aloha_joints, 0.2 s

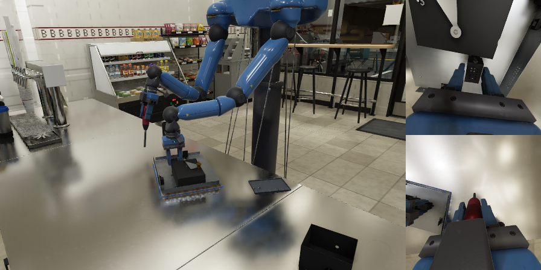R joints 0 20 105 0 -105 0, 597 -217 210, 34 -1 -94, -1 -100 0, 36. L joints -19 35 53 1 -88 -96, 604 35 48, -1 -1 -100, 91 -42 0, 40. Torso joints 692. Base. Camera 1239 996 597, -60 -72 -35, -76 65 -3
[-0.326, 0.606, 0.931, 0.013, -1.535, -1.679, 0.42, -0.003, 0.352, 1.832, -0.008, -1.839, 0.006, 0.38, 0.692, 0.000, 0.000, 0.000]

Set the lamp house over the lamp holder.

[-0.326, 0.605, 0.946, 0.013, -1.549, -1.678, 0.42, -0.003, 0.352, 1.835, -0.008, -1.842, 0.006, 0.00, 0.692, 0.000, 0.000, 0.000]
